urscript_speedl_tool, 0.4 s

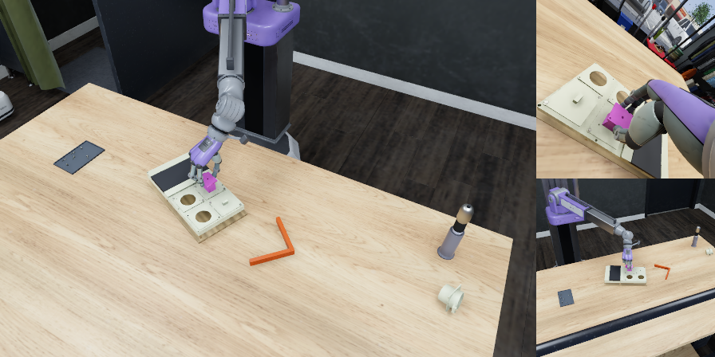R -177 929 926, 0 100 0, -77 0 -64, 34, tips 16 24 121, 24 73 123, 6 73 122, -8 28 64, -17 31 57. Base. Camera 1021, 1 71 71, 100 -1 0

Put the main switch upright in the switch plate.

speedl(in_tool([0.005, -0.007, 0.013, -0.10, -0.10, 0.00]), a=5)
rq_move(202)
set_thumb([0.000, 0.000, 0.000])
set_index([0.000, 0.000, 0.000])
set_middle([0.000, 0.000, 0.000])
set_ring([0.000, 0.000, 0.000])
set_little([0.000, 0.000, 0.000])
set_base([0.000, 0.000, 0.000])
